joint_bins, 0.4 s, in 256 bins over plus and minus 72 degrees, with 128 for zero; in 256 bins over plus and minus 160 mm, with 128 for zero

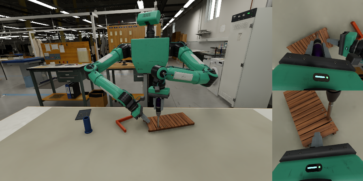R joints 70 26 -101 85 -72 38 -55, 572 30 37, -7 67 -74, 99 11 1, 0. L joints 63 24 -64 91 65 -103 44, 614 98 159, 0 0 -100, -24 -97 0, 29. Torso joints 654. Base. Camera 1316 118 515, -92 -20 -33, -19 98 -4

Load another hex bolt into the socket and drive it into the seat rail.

128 128 128 129 128 128 129 3 131 129 127 129 131 127 130 1 127 128 128 128
